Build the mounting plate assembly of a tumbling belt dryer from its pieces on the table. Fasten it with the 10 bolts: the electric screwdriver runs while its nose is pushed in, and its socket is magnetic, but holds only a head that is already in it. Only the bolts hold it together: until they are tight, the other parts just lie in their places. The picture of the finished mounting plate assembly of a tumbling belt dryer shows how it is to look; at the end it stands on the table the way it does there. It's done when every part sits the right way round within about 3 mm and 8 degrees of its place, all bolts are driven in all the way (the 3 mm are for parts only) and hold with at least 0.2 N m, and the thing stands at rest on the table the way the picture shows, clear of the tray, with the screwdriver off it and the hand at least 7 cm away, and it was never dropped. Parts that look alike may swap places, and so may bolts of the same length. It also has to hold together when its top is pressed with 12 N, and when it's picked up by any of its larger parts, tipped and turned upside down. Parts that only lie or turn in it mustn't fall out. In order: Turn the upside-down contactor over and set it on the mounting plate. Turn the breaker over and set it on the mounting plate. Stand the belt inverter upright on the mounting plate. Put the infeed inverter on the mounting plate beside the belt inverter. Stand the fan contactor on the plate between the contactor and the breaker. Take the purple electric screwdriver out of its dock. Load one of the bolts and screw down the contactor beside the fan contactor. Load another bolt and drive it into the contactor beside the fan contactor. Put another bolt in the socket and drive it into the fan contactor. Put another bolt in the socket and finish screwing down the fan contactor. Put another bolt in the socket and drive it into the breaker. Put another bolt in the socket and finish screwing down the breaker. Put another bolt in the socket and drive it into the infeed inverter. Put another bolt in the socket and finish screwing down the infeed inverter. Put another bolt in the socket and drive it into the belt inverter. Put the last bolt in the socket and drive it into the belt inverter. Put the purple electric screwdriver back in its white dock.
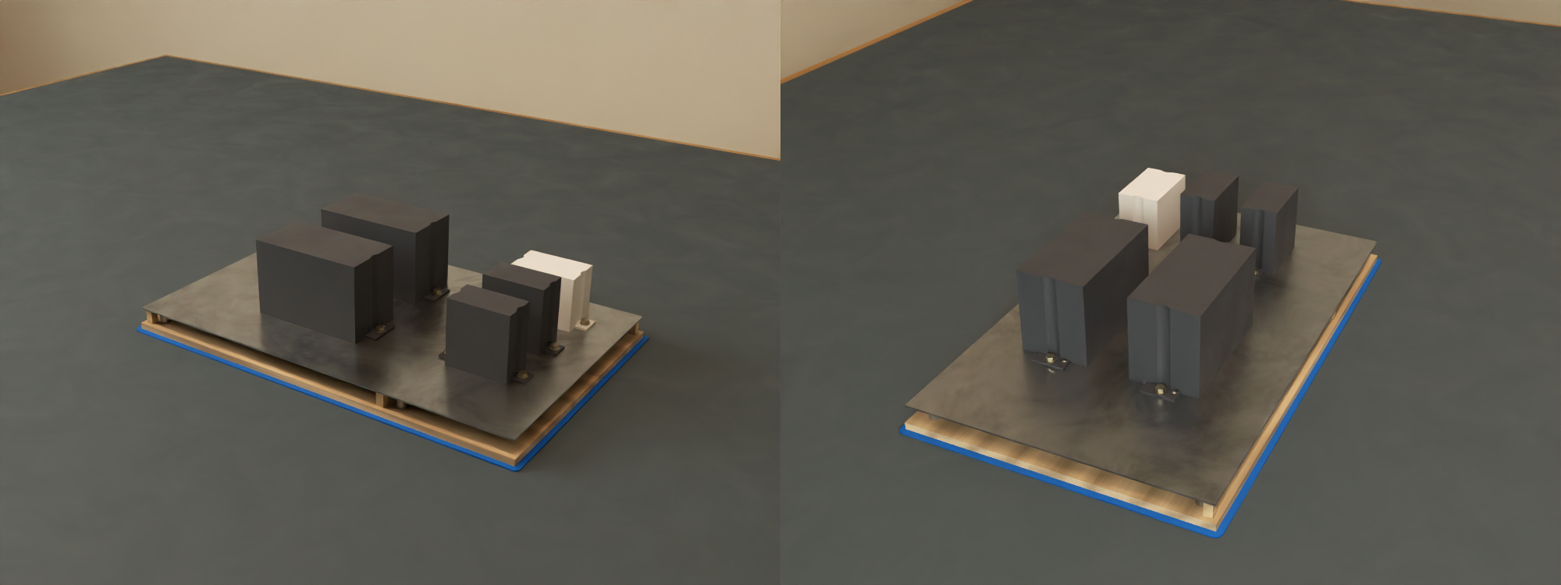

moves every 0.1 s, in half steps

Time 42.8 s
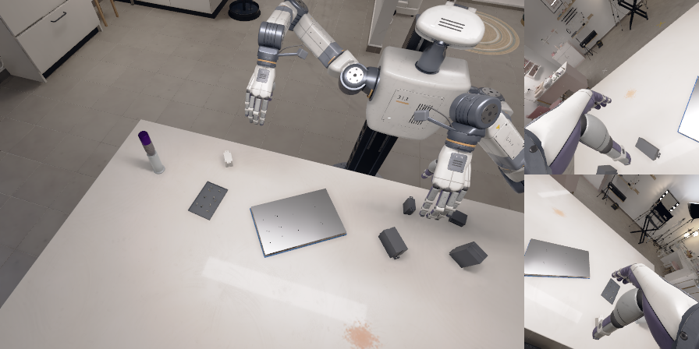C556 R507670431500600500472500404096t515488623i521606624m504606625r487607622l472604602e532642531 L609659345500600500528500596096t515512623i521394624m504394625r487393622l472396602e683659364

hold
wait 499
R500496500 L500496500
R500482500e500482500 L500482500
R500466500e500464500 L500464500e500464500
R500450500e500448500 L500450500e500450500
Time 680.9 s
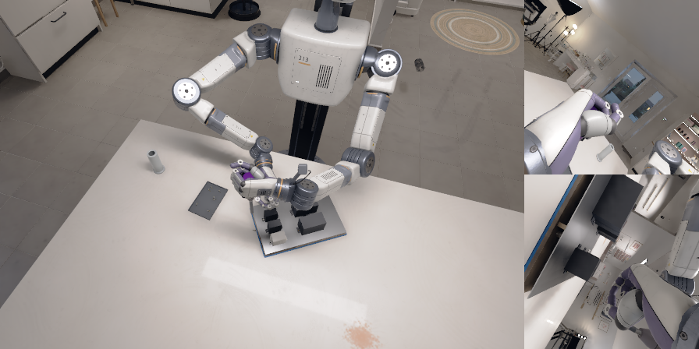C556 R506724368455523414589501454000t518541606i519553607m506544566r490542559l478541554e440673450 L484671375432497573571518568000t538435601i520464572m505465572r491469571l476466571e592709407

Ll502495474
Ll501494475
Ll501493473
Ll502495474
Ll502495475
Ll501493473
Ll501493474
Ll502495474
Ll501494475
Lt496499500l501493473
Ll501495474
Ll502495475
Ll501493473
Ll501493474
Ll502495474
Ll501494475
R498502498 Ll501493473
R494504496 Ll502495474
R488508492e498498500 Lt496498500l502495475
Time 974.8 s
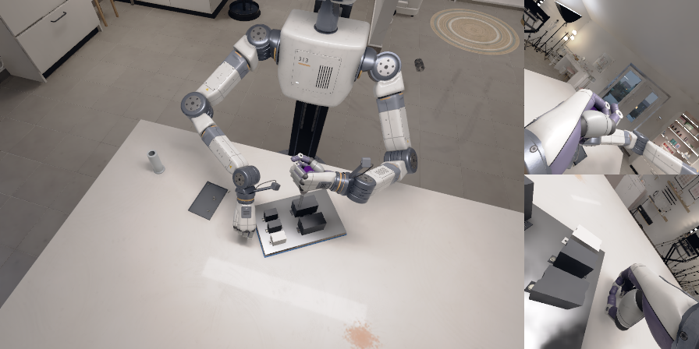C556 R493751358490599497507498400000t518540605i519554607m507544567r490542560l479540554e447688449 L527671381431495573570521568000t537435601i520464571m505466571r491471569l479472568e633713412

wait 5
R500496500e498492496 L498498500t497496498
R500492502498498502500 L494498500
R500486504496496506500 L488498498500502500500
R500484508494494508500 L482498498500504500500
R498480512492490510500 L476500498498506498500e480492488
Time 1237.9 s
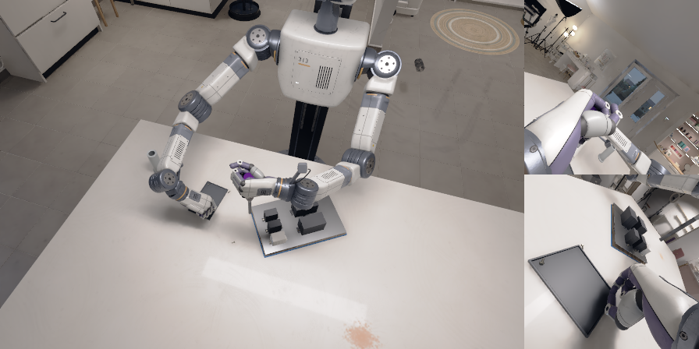C556 R453750376502599490600497491000t518541606i519554608m507544565r490542558l479541553e443694458 L484671375431499572571519568000t536435601i520464570m506466571r491471569l479472568e592709407

Rr500499501l501499501 Lt497496498
hold
Rl500500501 Lr499487480
Rm500500501r500500501
Lm499492486
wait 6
Lr498487481
hold
Lm500492486
hold
hold
hold
hold
hold
Ri500499499
hold
hold
hold
hold
Lt498496498
Lm500492485
hold
R500498500
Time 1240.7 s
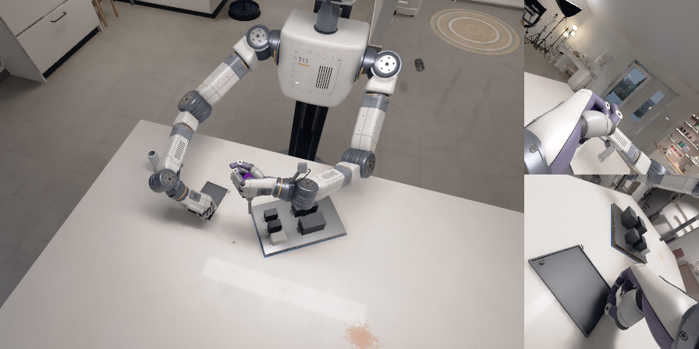C556 R453750376502599490600497491000t518541606i519554607m507544567r490542559l478541554e443694458 L484671375431499572571519568000t536435602i520464570m505466571r491471568l479472568e592709407

R502494502498500500500
R502490502496500500500
R506486504492500500500 Li502493485
R512482504488500502500
R518478508482500502500e473504544
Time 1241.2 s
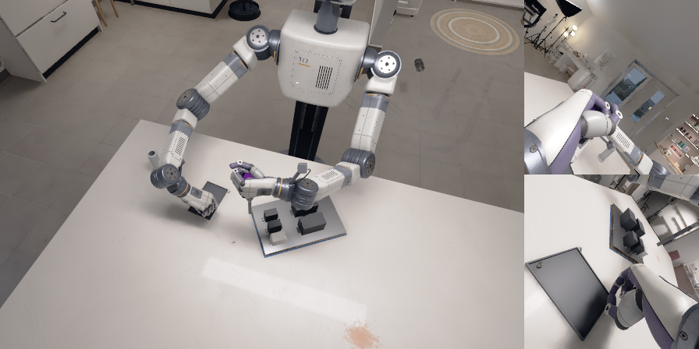C556 R454747376501599483600497491000t518541606i519554607m507544567r490542559l478541554e440694461 L484671375431499572571519568000t536435602i520464570m505466571r491471568l479472568e592709407

R522474508476500502500
R526474510470500502500
R530474510466500504500i500498500
R530476510464500504500 Lr499487480
R532476510462500504500
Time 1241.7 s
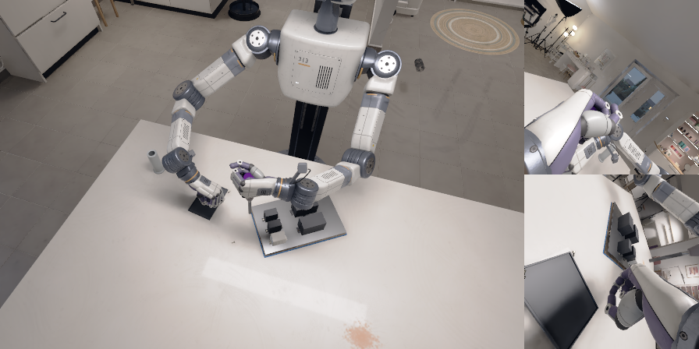C556 R461740377498590457600498491000t518541606i519554608m507544567r490542559l478541554e434697476 L484671375431499572571519568000t536435602i520464570m505466571r491471568l479472568e592709407

R532478510462500504500t501503498
R532478512462500504500
R530478510464498502500
R532478510464498502500
R532478508462500504500
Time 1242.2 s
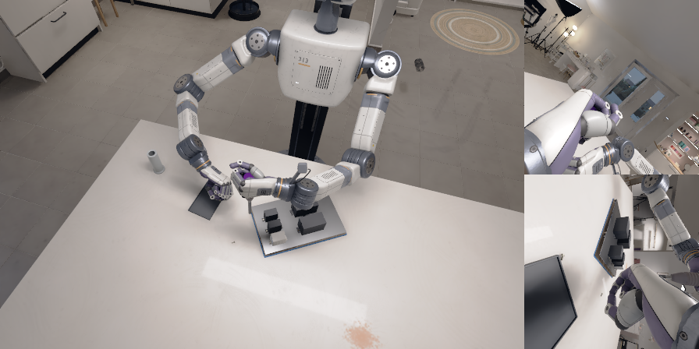C556 R469733379496571430600498492000t518541606i519554608m507544567r490542559l478541554e431700490 L484671375431499572571519568000t536435602i520464570m505466571r491471568l479472568e592709407

R532480508462500504500
R532482508464500504500e499508540
R534480508464500504500
R534480508462500504500 Li501493486
R532480506464500504500
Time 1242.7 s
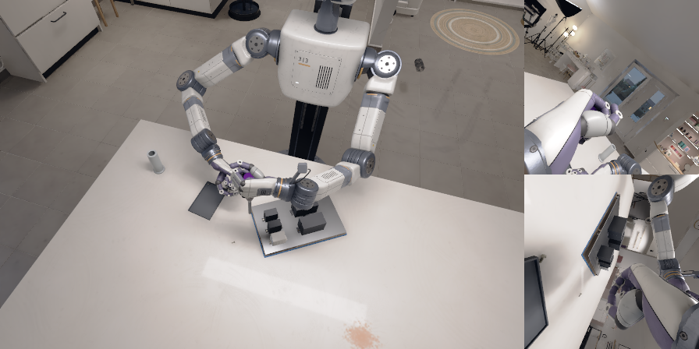C556 R477727380493545411600499492000t518541606i519554608m507544567r490542559l478541554e432703500 L484671375431499572571519568000t536435602i520464570m505466571r491471568l479472568e592709407

R530482506466500504500 Lr498487481
R530482504468500504500
R524486504472500502500
R518490504478500502500
R514492502484500502500
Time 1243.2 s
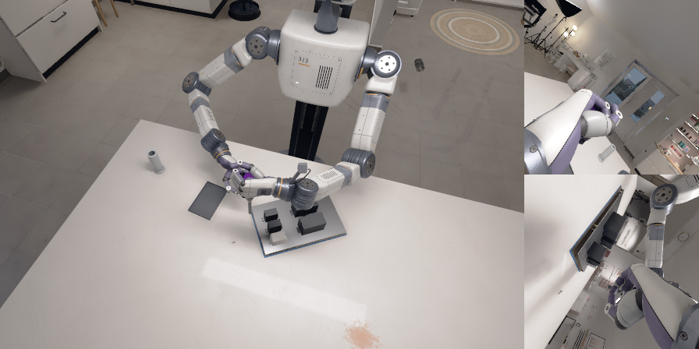C556 R483723381492522403600500492000t518542605i519554608m507544567r490542559l478541554e436709505 L484671375431499572571519568000t536435602i520464570m505466571r491471568l479472568e592709407

R510494502490500502500
R506496500494500500500
hold
hold
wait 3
Rt500502499
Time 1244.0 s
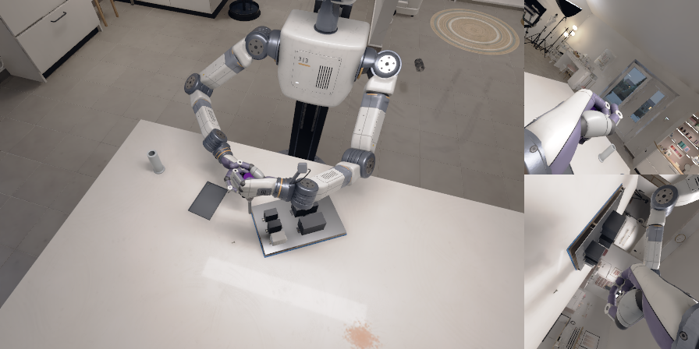C556 R484722381492519402600500492000t518542605i519554608m507544567r490542559l478541554e437711506 L484671375431499572571519568000t536435602i520464570m505466571r491471568l479472568e592709407

hold
hold
Ri500497498 Lt498496498
hold
hold
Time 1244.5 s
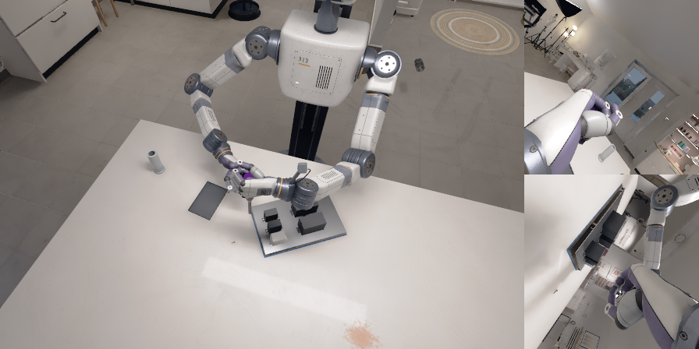C556 R484722381492519402600500492000t518541606i519554608m507544567r490542559l478541554e437711506 L484671375431499572571519568000t536435602i520464570m505466571r491471568l479472568e592709407

hold
Li501493485
hold
hold
hold
hold
hold
hold
hold
hold
hold
hold
hold
Lm500492486
hold
hold
hold
hold
hold
hold
hold
hold
hold
hold
hold
hold
Li502493485
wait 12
Li501493486
Ll499487479
hold
hold
hold
Lm500492485r499487480
hold
hold
Ll498487479
hold
hold
R502500500500496500500
R504500496500492500500
R508500490500486500500
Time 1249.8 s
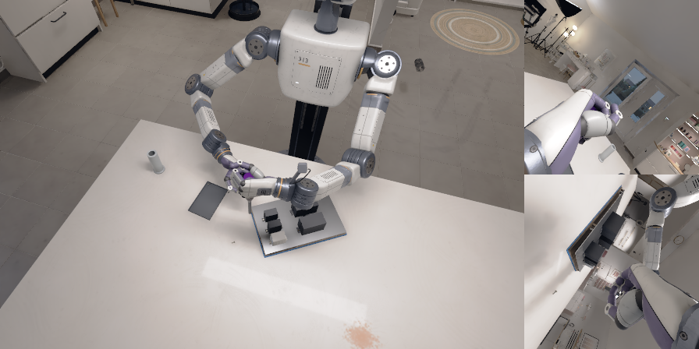C556 R484722380494519402600500494000t518541606i519554608m507544567r490542559l478541554e438712506 L484671375431499572571519568000t537435602i520464570m506466571r492471568l479472568e592709407

R510502484500478500500
R512502480500472500500 Lr498487481
R514502476500468498500
R516500474500466498500
R516500472500466500500 Lm499492485
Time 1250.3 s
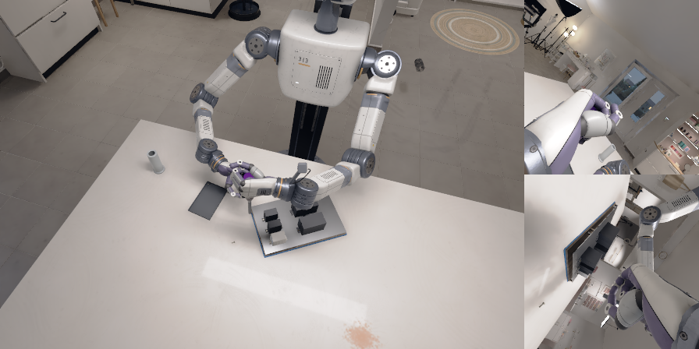C556 R489723375518518403598499519000t518541606i519554608m507544567r490542559l478541554e444717496 L484671375431499572571519568000t537435602i520464570m506466571r491471568l479472568e592709407

R516500474500468500500
R514502478502474500500e509492444 Li501493485
R510500486502480500500
R506500490500486500500
hold
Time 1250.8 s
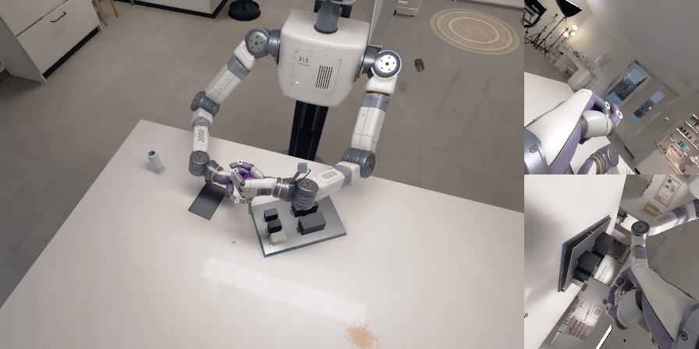C556 R492723371539518410592499539000t518541606i519554608m507544567r490542559l478541554e446716484 L484671375431499572571519568000t537435602i520464570m505466571r491471568l479472568e592709407

hold
hold
Ri501497498 Lt497496498
hold
Lm500492485
hold
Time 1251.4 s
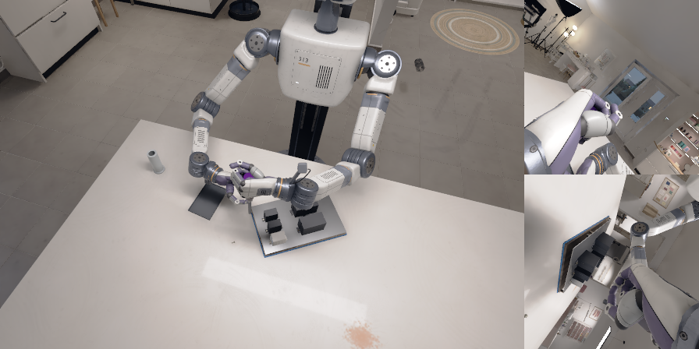C556 R493723370539518410592499540000t518541606i519554608m507544567r490542559l478541554e446716483 L484671375431499572571519568000t536435602i520464570m505466571r491471568l479472568e592709407

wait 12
Lt498496497r499487481
hold
R502502498 Lm500492486
R502506494
R506512488t501502499
R508516482502500500500
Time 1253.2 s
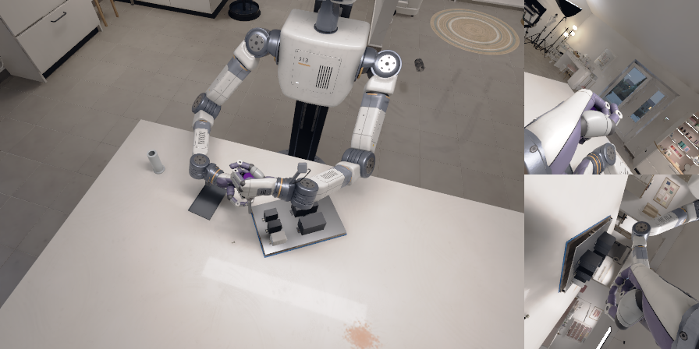C556 R493724369539518410592499540000t518541606i519554608m507544567r490542559l478541554e447717482 L484671375431499572571519568000t536434601i520464570m505466571r491471568l479472568e592709407

R508516478 Lt498497499
R508514476 Li502493485
R510508474
R512502474502502502500i500498499
R508496480
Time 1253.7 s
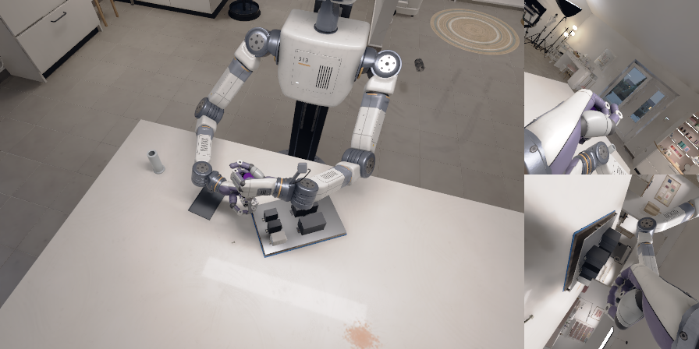C556 R496727362539520410592499539000t519541606i519554607m507544567r490542559l478541554e451717476 L484671375431499572571519568000t536435602i520464570m506466571r491471568l479472568e592709407

R506494488
R504496496
R502496498
R500496500
R500494500
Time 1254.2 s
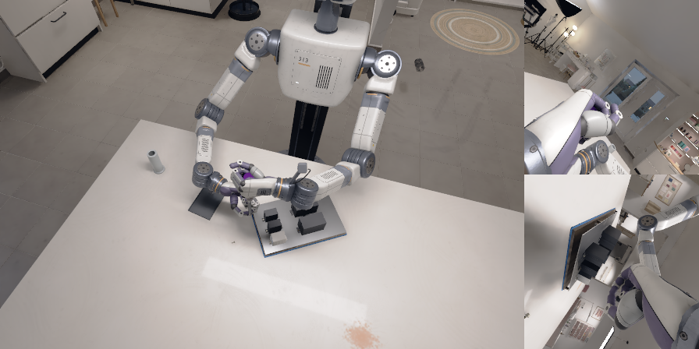C556 R496726361538520410592499539000t519541606i519554607m507544567r490542559l478541554e451717474 L484671375431499572571519568000t536435602i520464570m506466571r491471568l479472568e592709407

R500494502 Lr498487481
hold
R500496500
R500498500
R500498500
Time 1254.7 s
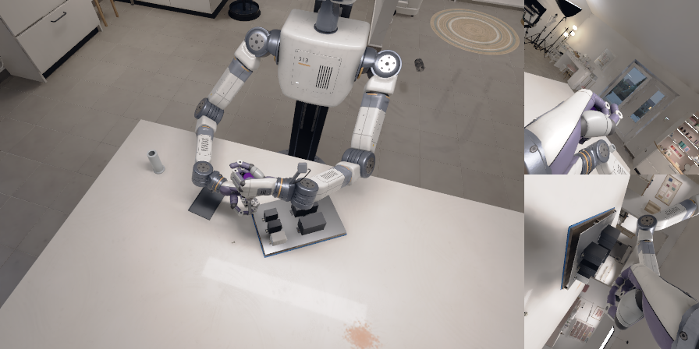C556 R496725361538520410592499539000t519541606i519554607m507544567r490542559l478541554e451716474 L484671375431499572571519568000t536435602i520464570m505466571r491471568l479472568e592709407

hold
Li501493486
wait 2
Lm500492485
Ll498487479
hold
Rt500504498i501496498
R500500500t500506497i501495497m500501499r499500499l500500499
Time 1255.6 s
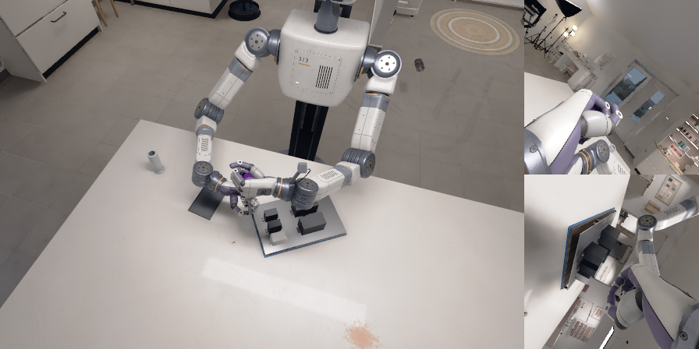C556 R496725361538520410592499539000t519541606i519554607m507544567r490542559l478541554e451716474 L484671375431499572571519568000t536435602i520464570m506466571r491471568l479472568e592709407

R500502502m500501498r499501498l500501498
R502504502m500500497
Rm500500497r500501498
Rl500500499
Rt500506496
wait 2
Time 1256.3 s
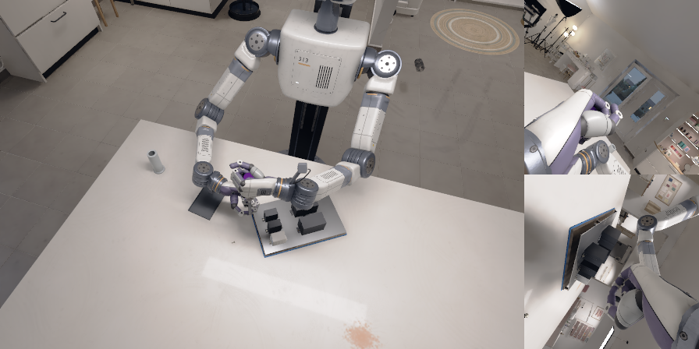C556 R497726361538520410592499539000t519541606i519554607m507545563r490543556l478541551e451717474 L484671375431499572571519568000t536435602i520464570m506466571r491471568l479472568e592709407

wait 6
R500496500
R500494500500498500500
R502496498500496500500
R502498498500494500500 Li501493485
R502500502500494500500
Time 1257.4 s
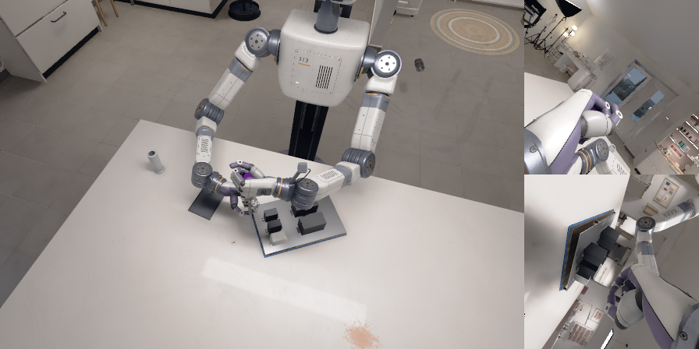C556 R497725361541520411591499542000t519541606i519554607m507545563r490543556l478541551e451716473 L484671375431499572571519568000t536435602i520464570m506466571r491471568l479472568e592709407

R498500506
R496500506
R494500502
R496498496500504500500e494496502
R500498494500506500500
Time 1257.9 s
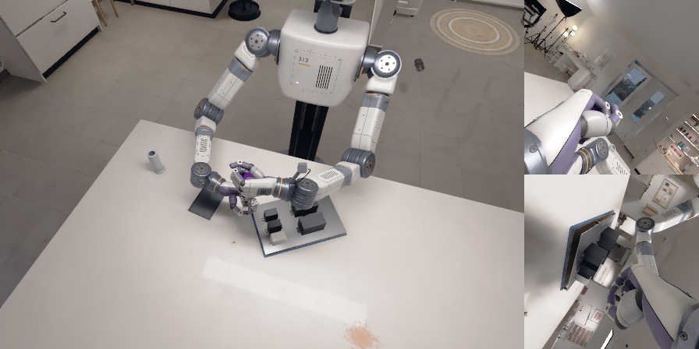C556 R496725361540520411591499541000t519541606i519554607m507545563r490543556l478541551e451716473 L484671375431499572571519568000t536435602i520464570m506466571r491471568l479472568e592709407

R504498496500508500500
R506498500500508500500i501495498
R504498506500508500500
R502498508500506500500
R498500504
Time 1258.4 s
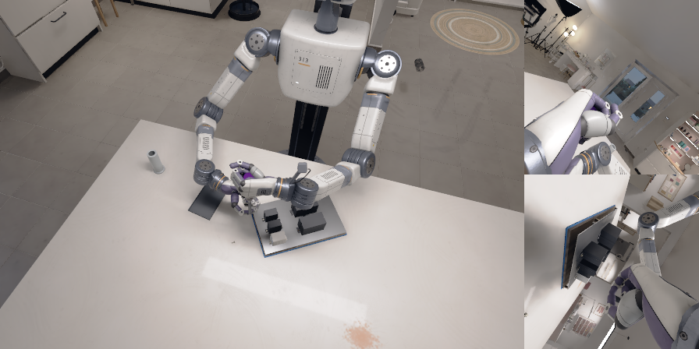C556 R497725361535520409593499536000t519541606i519554608m507545563r490543556l478541551e450716476 L484671375431499572571518568000t536435602i520464570m506466571r491471568l479472568e592709407

Rt500507496
R498500498500498500500 Ll499487479
R498500496500496500500
R500498498500494500500
R502498500500494500500
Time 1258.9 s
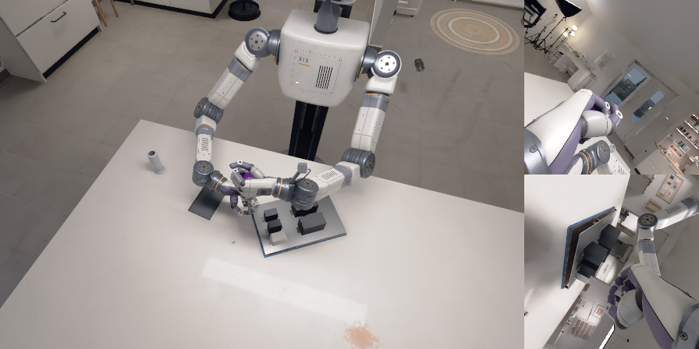C556 R496725361538520410592499538000t518542606i519554608m507545563r490543556l478541551e450716475 L484671375431499573571519568000t536435602i520464570m506466571r491471568l479472568e592709407

hold
R502498502
hold
Ll498487479
R500500500
L500500500500500500500
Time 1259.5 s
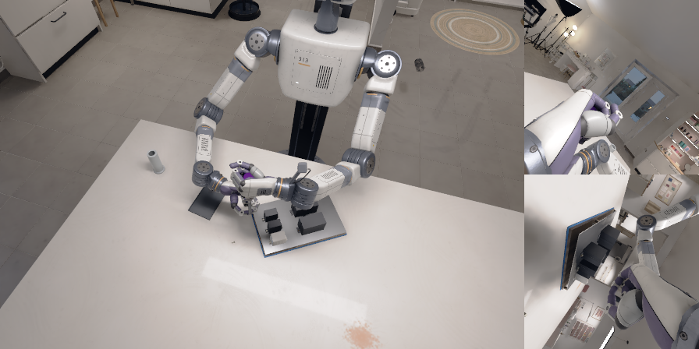C556 R497725361538520410592499539000t518542606i519554608m507545563r490543556l478541551e451716474 L484671375431499572571519568000t536435602i520464570m506466571r491471568l479472568e592709407

hold
R500500500
hold
Lm499492486
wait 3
R500500502
R500502500t501507495
Lr499487481
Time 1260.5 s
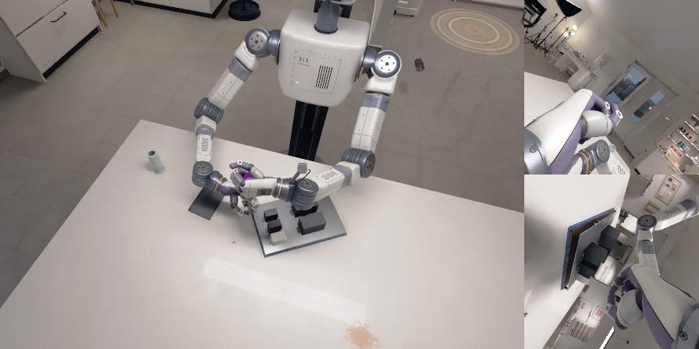C556 R496725361538520410592499539000t518542606i519554608m507545563r490543556l478541551e451716474 L484672375431498572571519568000t536435602i520464570m505466571r491471568l479472568e592709407

hold
Li502493486m500492485
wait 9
R500496500
R504496498500510500500
R506496496498522500500
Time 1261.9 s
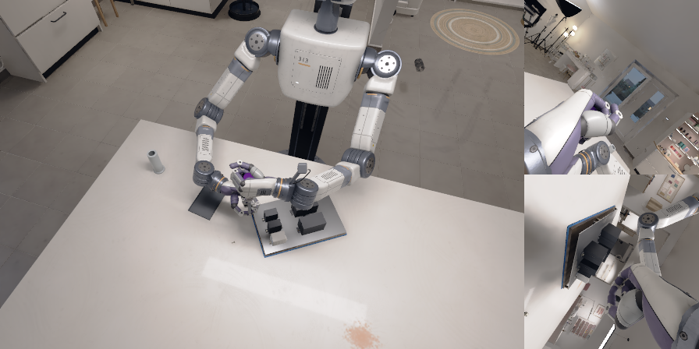C556 R497725361534521408594499535000t518542606i519554608m507545563r490543556l478541551e451716475 L484671375431498572571519568000t536435602i520464570m505466571r491471568l479472568e592709407

R502498498498524500500 Li501493485
R496500502500518500500
R494500504
R494498506500500500500
R498498508500490500500 Lm500492486
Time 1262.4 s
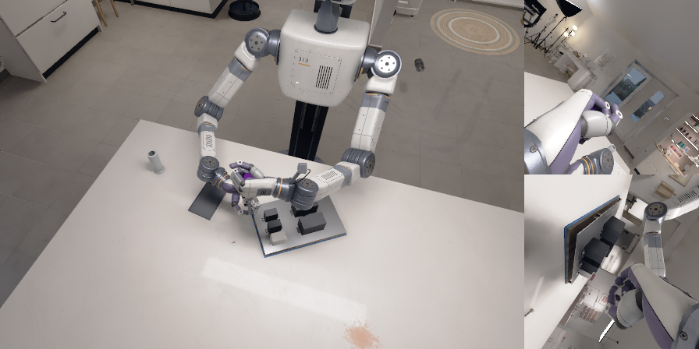C556 R495725361526520406597499526000t518542606i519554608m507545563r490543556l478541551e450718479 L484671375431498572571519568000t536435602i520464570m505466571r491471568l479472568e592709407

R502498508500480500500 Lr498487481
R506498504500474500500
R506498498500470500500e503482460
R504498494500472500500
R500498494500474500500
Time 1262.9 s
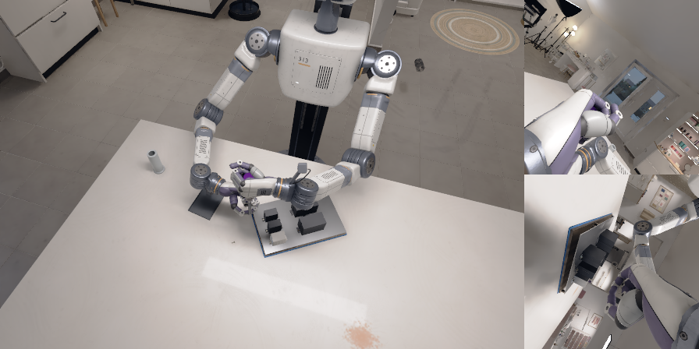C556 R497725361546520414588499547000t519542606i519554608m507545563r490543556l478541551e451715472 L484671375431499572571519568000t536435602i520464570m505466571r491471568l479472568e592709407

R496500494500482500500
R494500496500490500500
R494500500500502500500
R496500504500512500500
R500500506500520500500
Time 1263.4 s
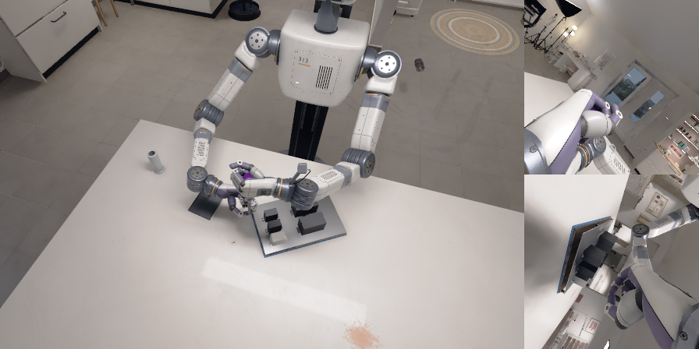C556 R496725361547520414588499548000t518542606i519554608m507545563r490543556l478541551e451714469 L484672375431498573571519568000t536435602i520464570m505466571r491471568l479472568e592709407

R502500508500526500500
R506498506500530500500
R506500504500530500500 Lt497496498
R506498500500524500500e494506528
R504498498500518500500
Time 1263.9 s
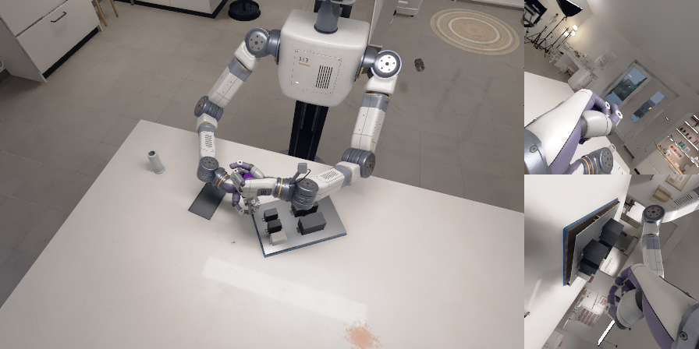C556 R496725361526520406596499527000t518542606i519554608m507545563r490543556l478541551e450718479 L484671375431498572571518568000t536435602i520464570m505466571r491471568l479472568e592709407

R500498496500508500500
R500500498500498500500
R498498498500482500500
R498498500500472500500
R498498500500476500500
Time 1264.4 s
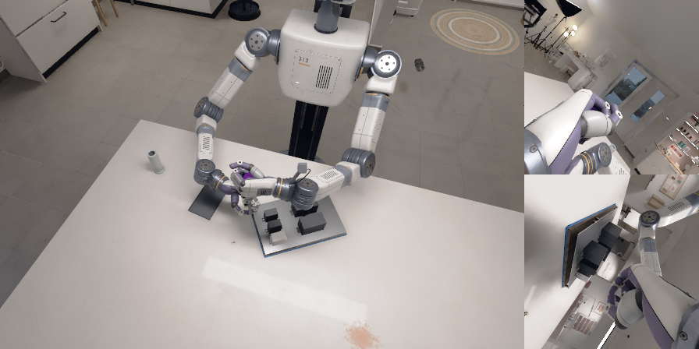C556 R496725361536520409593499537000t518542606i519554608m507545563r490543556l478541551e450717476 L484671375431499572571519568000t536435602i520464570m505466571r491471568l479472568e592709407

Lt498496498
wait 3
R500500500
hold
Rt501507495
hold
hold
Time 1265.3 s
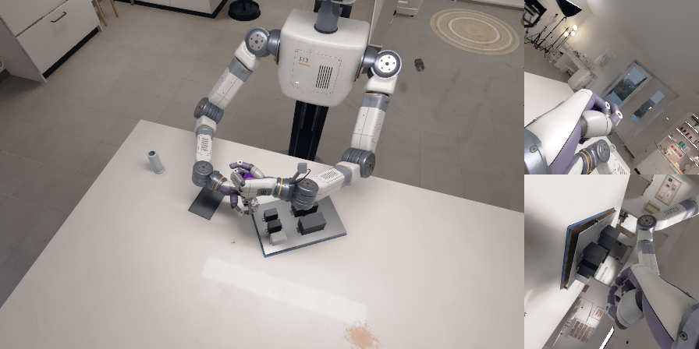C556 R496725361538520410592499539000t518542606i519554608m507545563r490543556l478541551e451716474 L484672375431499572571518568000t536435602i520464570m505466571r491471568l479472568e592709407

Lm500492485
R500502502
hold
R500504502
hold
hold
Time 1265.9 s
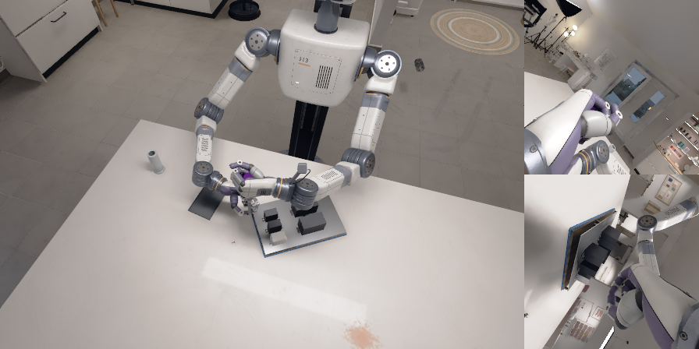C556 R496725361538520410592499539000t518542606i519554608m507545563r490543556l478541551e451716474 L484672375431498572571519568000t536435602i520464570m506466571r491471568l479472568e592709407

hold
hold
Li501493486
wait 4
R500500500t501506496i500496498
Rt501505497i500497499
R500502500t501504497
R500504502i500498499m500500501
R498504506r500500501l501500501
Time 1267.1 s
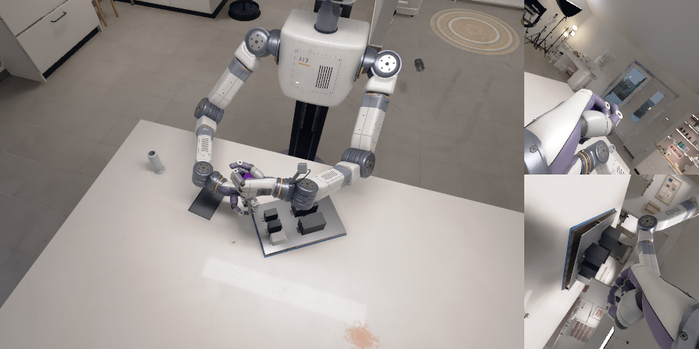C556 R496726361538520410592499539000t519542606i519554608m507545563r490543556l478541551e451716474 L484671375431498572571519568000t536435602i520464570m506466571r491471568l479472568e592709407

R494502514t500503498m500500502
R492502520r500499501l501499502
R490504522m500500502r500499501
R490502520
R492500516r500500501
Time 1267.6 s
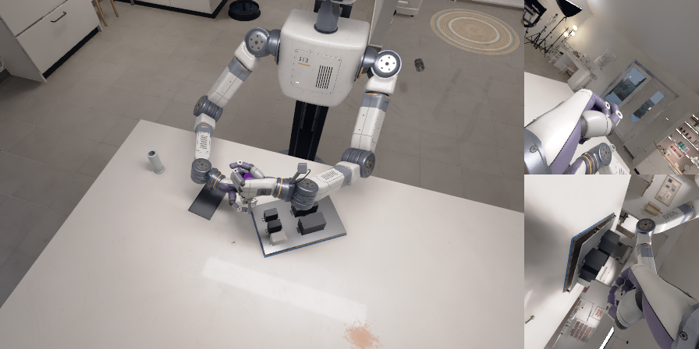C556 R494727366538520410592499539000t518542606i519554608m507545565r490542558l479540553e449717479 L484671375431498572571519568000t536435602i520464570m506466571r491471568l479472568e592709407

R496500510m500500501
Rl500500501
hold
hold
hold
hold
hold
Lr499487481
hold
hold
hold
Li502493485
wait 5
R498498504500502500500
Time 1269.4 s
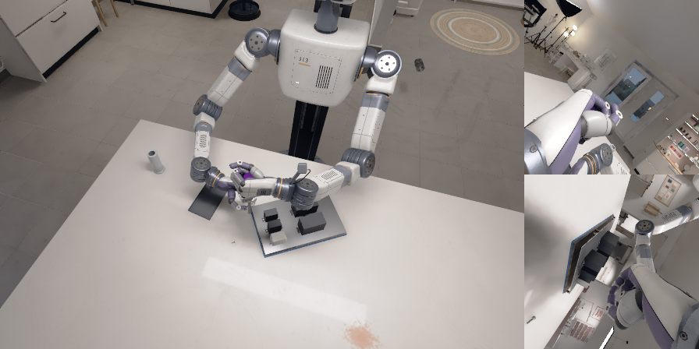C556 R494727367538520410592499539000t518542606i519554608m507544566r490542559l478540554e449717480 L484671375431498572571519568000t536435602i520464570m506466571r491471568l479472568e592709407

R496498508500504500500e490498514
R492496514500510500500
R488496522500514500500 Lm499492486
R486492530500518500500
R482488536500522500500
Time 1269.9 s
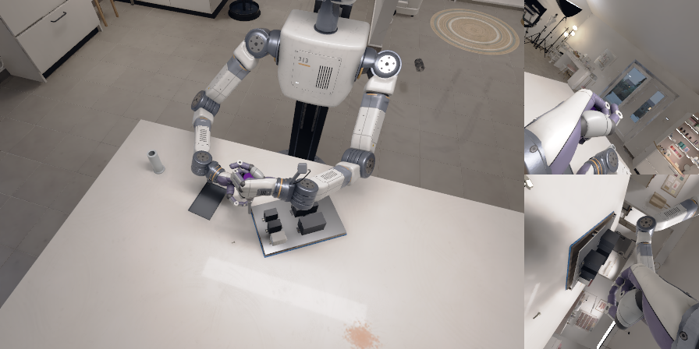C556 R491726371530521407595499530000t518542606i519554608m507544566r490542559l478540554e446717487 L484672375431498572571519568000t536435602i520464570m505466571r491471568l479472568e592709407

R480486538500526500500
R478486538500526500500 Li501493486
R480488534500522498500 Lr498487481
R484490530500520498500e479482546
R490492520498514500500
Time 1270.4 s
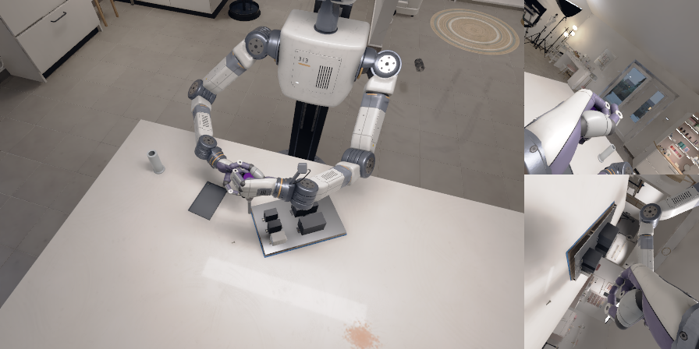C556 R485723379510521403600498510000t518542606i519554608m507544566r490542559l478540554e440714502 L484671375431498572571519568000t536435602i520464570m505466571r491471568l479472568e592709407

R494494514498510500500
R496496508
Lm500492486
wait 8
Li501493485
hold
hold
hold
Lm500492485
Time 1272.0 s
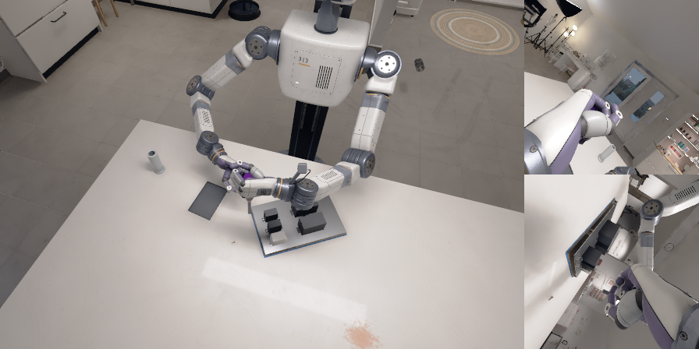C556 R484722381506520402600498505000t518542606i519554608m507544566r490542559l478540554e439713505 L484671375431498572571519568000t536435602i520464570m505466571r491471568l479472568e592709407

Rt500502499
Ri501497498
hold
hold
Ri500498499
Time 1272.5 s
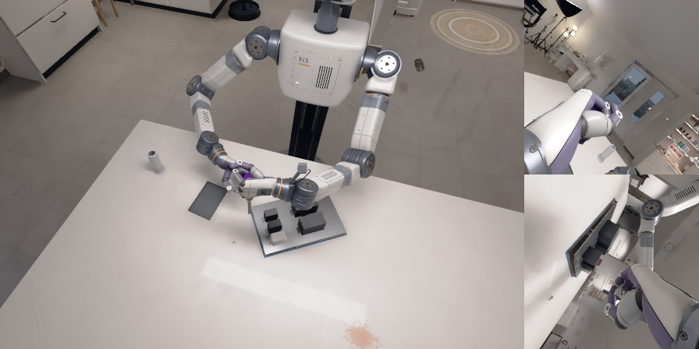C556 R484722381506520402600498505000t518541606i519554608m507545566r490542559l478540554e439713505 L484671375431498572571519568000t536435602i520464570m505466571r491471568l479472568e592709407

hold
hold
Lt498496497
hold
hold
Ll499487479
hold
hold
Lt498497499
hold
hold
Ll498487479
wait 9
Li502493486
hold
hold
hold
hold
hold
hold
hold
Lm500492486
Lr499487481
hold
hold
R504500498502498502500 Li501493485
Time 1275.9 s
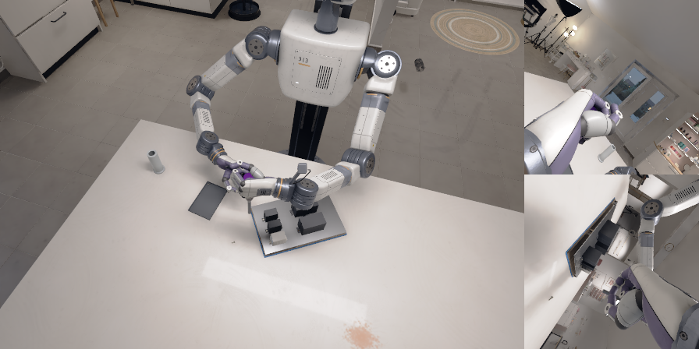C556 R484722381506520402600498505000t518541606i519554608m507545566r490542559l478540554e439713505 L484671375431498572571519568000t537435602i520464570m506466571r491471568l479472568e592709407

R508502496502494502500
R516502492502486502500
R526504486502478502500
R534506482504472504500
R538508480506470504500
